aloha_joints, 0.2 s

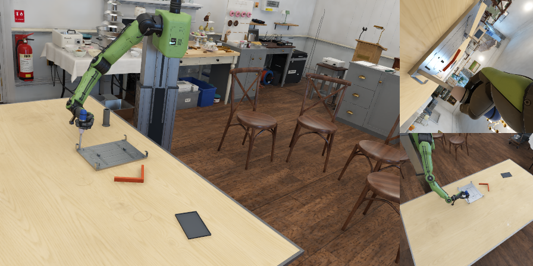R joints -14 43 44 64 -51, 392 -540 897, 91 -42 2, 42 91 -4, 12, tips 15 33 123, 23 62 124, 5 59 123, -10 44 55. Torso joints 821. Base. Camera 2065 -723 1657, -82 41 -40, 38 91 15
[-0.240, 0.744, 0.770, 1.113, -0.897, 0.13, 0.015, 0.033, 0.123, 0.023, 0.062, 0.124, 0.005, 0.059, 0.123, -0.010, 0.044, 0.055, 0.821, 0.000, 0.000, 0.000]

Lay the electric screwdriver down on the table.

[-0.245, 0.742, 0.772, 1.103, -0.882, 0.00, 0.022, 0.067, 0.107, 0.021, 0.046, 0.118, 0.005, 0.050, 0.119, -0.010, 0.043, 0.056, 0.821, 0.000, 0.000, 0.000]
